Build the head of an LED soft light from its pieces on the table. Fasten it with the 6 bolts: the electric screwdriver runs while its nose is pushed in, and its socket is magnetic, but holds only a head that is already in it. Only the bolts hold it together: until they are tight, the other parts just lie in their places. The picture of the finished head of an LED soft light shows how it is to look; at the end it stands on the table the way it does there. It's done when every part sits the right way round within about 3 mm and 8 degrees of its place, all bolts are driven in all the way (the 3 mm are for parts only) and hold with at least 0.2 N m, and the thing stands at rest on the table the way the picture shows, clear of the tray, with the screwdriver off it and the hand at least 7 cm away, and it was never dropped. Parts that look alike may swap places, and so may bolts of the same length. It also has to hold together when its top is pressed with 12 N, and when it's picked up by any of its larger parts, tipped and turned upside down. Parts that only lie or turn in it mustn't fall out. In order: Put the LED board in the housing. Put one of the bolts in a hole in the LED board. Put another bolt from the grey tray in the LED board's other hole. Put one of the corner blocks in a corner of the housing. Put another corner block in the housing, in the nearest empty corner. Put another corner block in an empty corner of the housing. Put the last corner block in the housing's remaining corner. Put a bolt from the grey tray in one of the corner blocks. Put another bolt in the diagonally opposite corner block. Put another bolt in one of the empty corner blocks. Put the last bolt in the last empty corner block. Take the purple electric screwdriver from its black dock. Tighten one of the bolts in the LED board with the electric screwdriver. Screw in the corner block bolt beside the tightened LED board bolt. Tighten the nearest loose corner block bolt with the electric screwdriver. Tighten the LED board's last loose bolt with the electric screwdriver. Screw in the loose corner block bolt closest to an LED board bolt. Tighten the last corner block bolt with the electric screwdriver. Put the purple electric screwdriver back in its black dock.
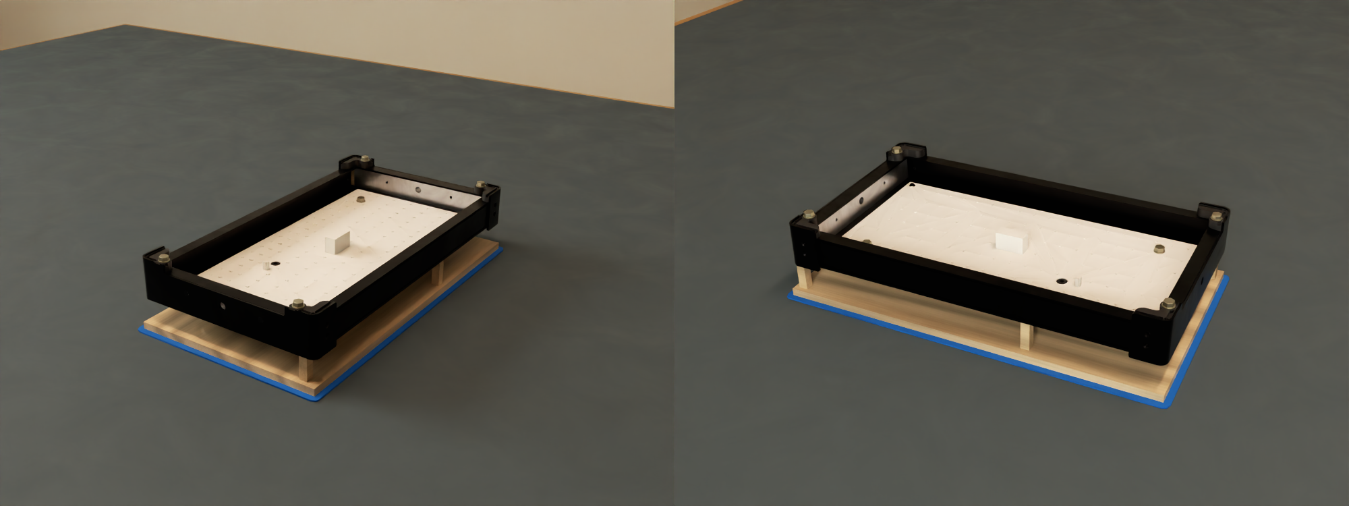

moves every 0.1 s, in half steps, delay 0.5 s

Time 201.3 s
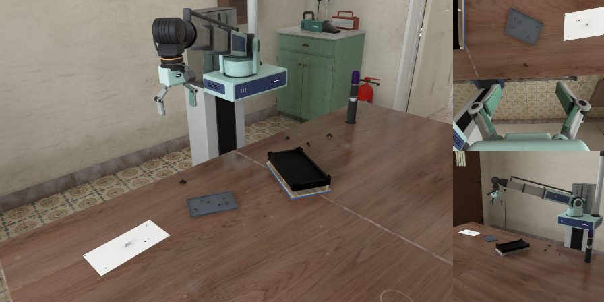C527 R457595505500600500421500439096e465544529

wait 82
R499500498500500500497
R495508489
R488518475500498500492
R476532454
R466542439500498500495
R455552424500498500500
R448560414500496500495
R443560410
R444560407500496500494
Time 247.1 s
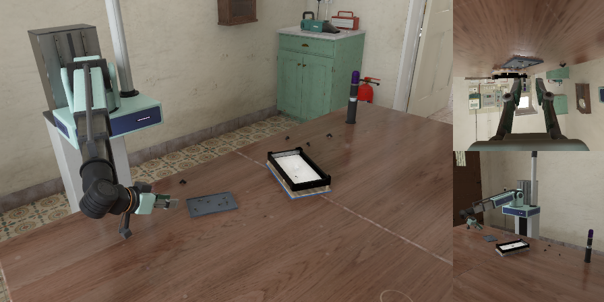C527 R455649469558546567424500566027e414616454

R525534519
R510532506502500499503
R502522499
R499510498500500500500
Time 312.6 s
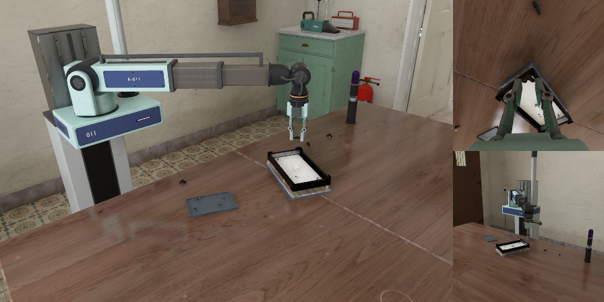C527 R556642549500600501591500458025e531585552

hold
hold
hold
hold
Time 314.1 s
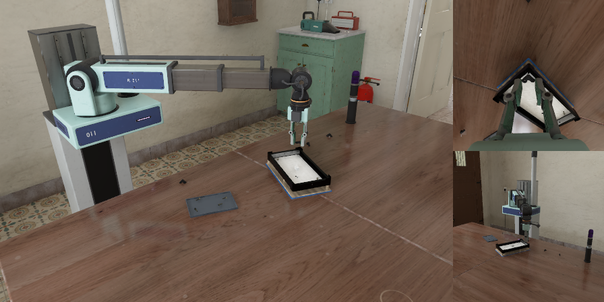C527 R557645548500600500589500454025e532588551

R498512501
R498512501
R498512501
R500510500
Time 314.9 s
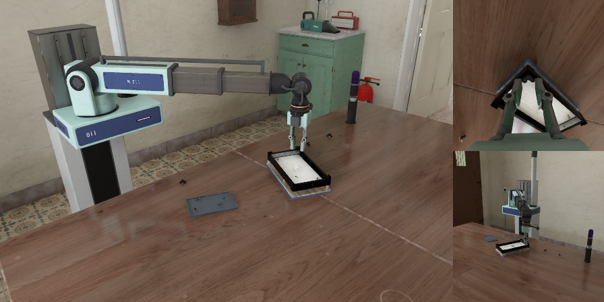C527 R556650547500600500587500451025e532592551

hold
hold
R500500500
hold
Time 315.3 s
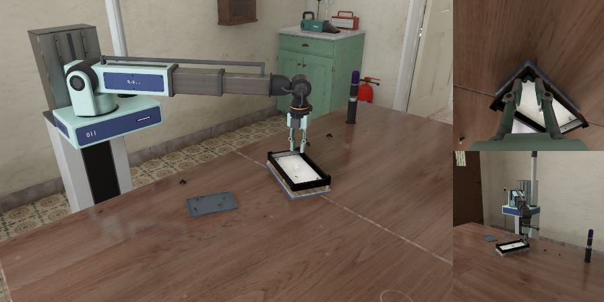C527 R556652547500600500587500451025e532593551

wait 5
R500500500500500500514
R500500500500500500507
hold
hold
R499500498500498500500
R497500493500496500500
R495498489500494500500
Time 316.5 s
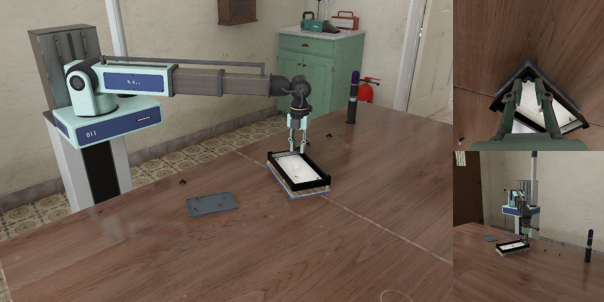C527 R556652547500600500587500451025e532593551

R493498486500494500500
R495498489500494500500
R497498493
hold
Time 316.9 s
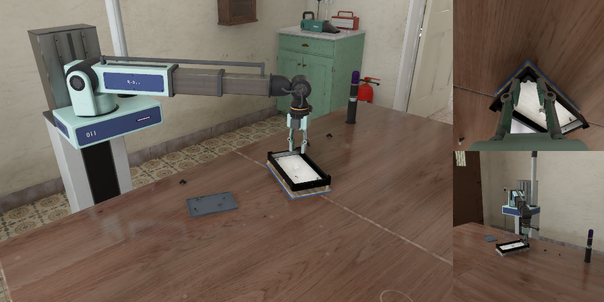C527 R556652547500600500587500451032e531593550

hold
R500500500500500500476
hold
hold
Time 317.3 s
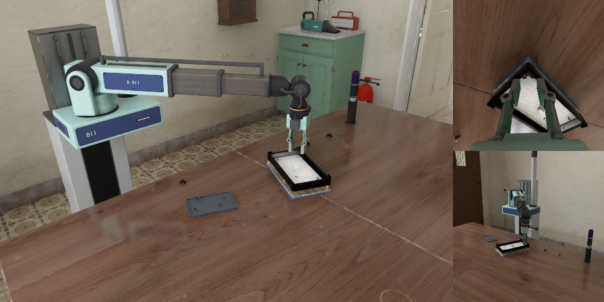C527 R555651545500600500589500454032e530593549

hold
hold
hold
hold
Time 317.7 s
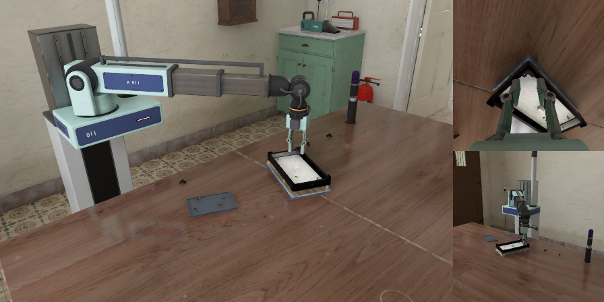C527 R555651545500600500589500455013e530593548

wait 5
R501500502
R502500504
R503500505
R503500505
R503500505
hold
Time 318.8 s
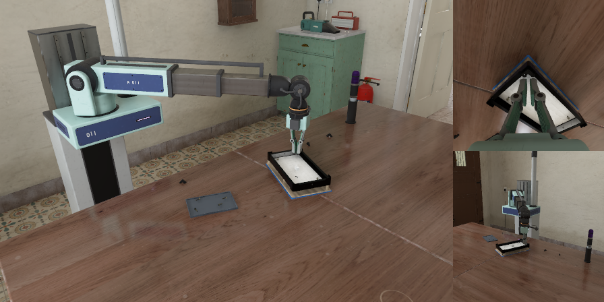C527 R555651545500600500589500455005e530593548

R502500504
R504500503500500500497
hold
R503502501
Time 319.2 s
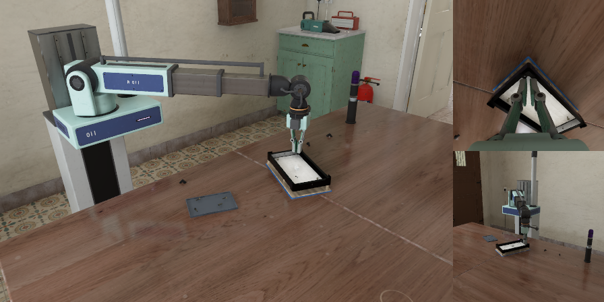C527 R556651546500600500589500455005e531593549

R501502502500500500514
R502500504500500500507
hold
R502500504
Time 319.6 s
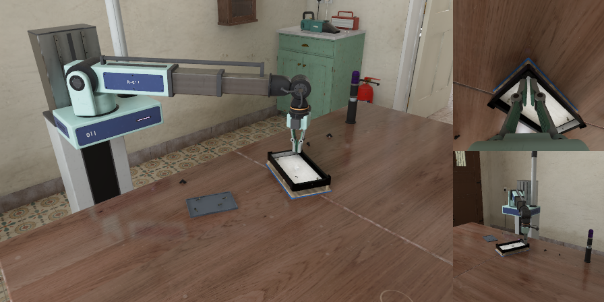C527 R556651546500600500589500455005e531593550

hold
hold
hold
hold
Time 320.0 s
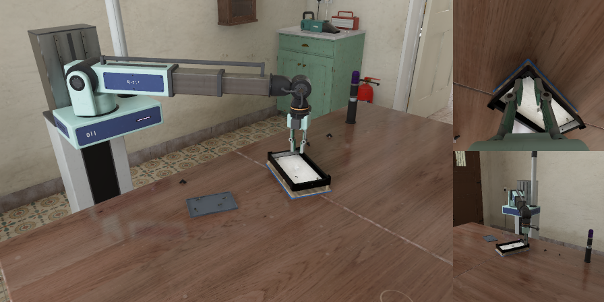C527 R556651547500600500589500455001e532593550

hold
hold
hold
hold
